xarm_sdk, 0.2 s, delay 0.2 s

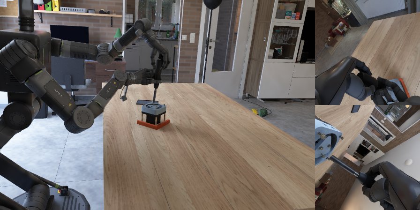R 630 11 245, 97 -26 -3, 26 97 3, 9, tips 15 36 123, 24 60 125, 6 59 124, -10 43 56, -22 42 51. L 624 13 317, 0 3 -100, -87 49 2, 27, tips 16 -23 124, 23 -63 125, 6 -66 125, -10 -43 56, -22 -42 51. Base. Camera 339 -1270 536, 21 93 -31, 98 -20 5
right.set_servo_cartesian([630.5, 11.4, 245.0, 135.5, 87.7, 120.6])
right.set_gripper_position(77)
right.move_thumb(15.0, 36.0, 122.8)
right.move_index(24.4, 60.1, 124.6)
right.move_middle(6.2, 59.3, 124.3)
right.move_ring(-10.0, 42.9, 56.1)
right.move_little(-21.7, 41.7, 50.6)
left.set_servo_cartesian([624.4, 12.5, 317.3, 178.9, 1.5, -119.4])
left.set_gripper_position(235)
left.move_thumb(15.6, -23.3, 124.1)
left.move_index(22.6, -63.5, 125.0)
left.move_middle(6.4, -66.2, 124.5)
left.move_ring(-9.8, -42.8, 55.8)
left.move_little(-21.9, -41.8, 50.9)
base.move(0.0, 0.0, 0.0)

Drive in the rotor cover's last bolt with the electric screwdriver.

right.set_servo_cartesian([629.1, 12.9, 247.6, 130.7, 87.8, 115.9])
right.set_gripper_position(197)
right.move_thumb(14.5, 26.4, 123.0)
right.move_index(24.5, 69.4, 124.8)
right.move_middle(6.2, 69.1, 124.5)
right.move_ring(-10.1, 42.0, 58.1)
right.move_little(-21.3, 41.7, 50.6)
left.set_servo_cartesian([625.3, 11.5, 319.1, 179.5, 1.6, -119.4])
left.set_gripper_position(98)
left.move_thumb(18.2, -46.7, 118.0)
left.move_index(21.2, -53.5, 121.3)
left.move_middle(6.1, -55.2, 119.5)
left.move_ring(-9.9, -42.8, 55.6)
left.move_little(-21.6, -41.8, 50.9)
base.move(0.0, 0.1, 0.0)
